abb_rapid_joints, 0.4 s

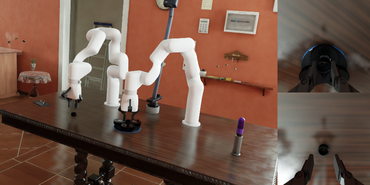R joints -11 5 6 138 -1 37 -4, 480 -369 78, 0 0 -100, 0 -100 0, 48. L joints 65 19 -32 122 14 43 -124, 468 55 83, 0 0 -100, 53 -85 0, 34. Camera 1949 877 649, -86 -45 -23, -48 88 9
T_ROB_R: MoveAbsJ [-11.5,5.4,6.2,138.2,-1.2,36.5,-4.2], vmax, fine, tool0;
T_ROB_R: g_MoveTo 47.8;
T_ROB_L: MoveAbsJ [65.0,18.7,-31.9,122.2,13.9,42.6,-124.3], vmax, fine, tool0;
T_ROB_L: g_MoveTo 33.6;

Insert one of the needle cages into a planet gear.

T_ROB_R: g_MoveTo 48.3;
T_ROB_L: MoveAbsJ [63.1,19.5,-30.0,121.9,14.5,42.0,-130.8], vmax, fine, tool0;
T_ROB_L: g_MoveTo 0.0;
